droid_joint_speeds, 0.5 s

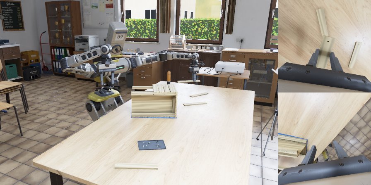R joints 139 67 -113 98 -68 110 56, 382 -369 292, 0 0 -100, -42 -91 0, 57. L joints 111 58 -117 47 -76 90 33, 496 551 154, 2 1 -100, 72 -69 1, 36. Torso joints 305. Base. Camera 1479 -1319 662, -63 72 -29, 75 66 0

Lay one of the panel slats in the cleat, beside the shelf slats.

[0.00, 0.00, 0.00, 0.00, 0.00, 0.00, 0.00, 0.48, 0.01, -0.40, 0.12, -0.02, 0.03, 0.10, -0.13, 0.77, 0.000, 0.000, 0.000, 0.000]
